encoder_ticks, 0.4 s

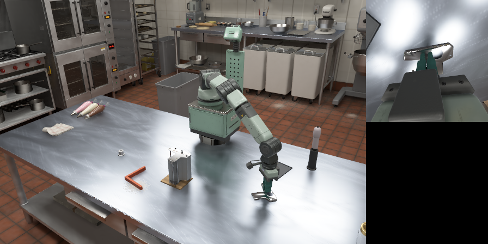R joints -43 76 29 62 -37 50 -61, 340 486 27, 0 1 -100, 69 72 0, 7. Camera 1507 891 947, -72 -54 -43, -59 81 -4
1562,2916,2374,2752,1627,2616,1359,7

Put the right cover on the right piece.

1624,2829,2409,2859,1606,2627,1321,0
